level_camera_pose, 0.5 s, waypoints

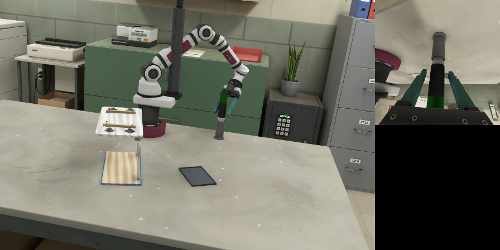R 210 538 1829, -36 70 -62, 86 -1 -51, 56. Camera 669, 3 32 95, 100 -9 0
R552635707464570438586499449056

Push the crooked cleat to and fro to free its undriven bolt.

R557633715
